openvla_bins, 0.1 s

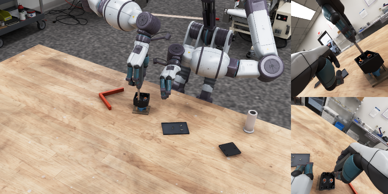R -31 -70 1469, -1 83 56, -52 48 -71, 25, tips 20 33 153, 33 79 154, 8 76 154. L 88 11 1519, -8 100 0, 17 2 99, 2, tips 24 -42 133, 27 -74 136, 9 -54 92. Base. Camera 1699, 3 -83 -56

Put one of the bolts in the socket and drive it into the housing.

128 128 128 128 128 128 21 128 128 128 128 128 128 128 128 128 128 128 128 128 128 128 5 128 128 128 128 128 128 128 128 128 128 128 128
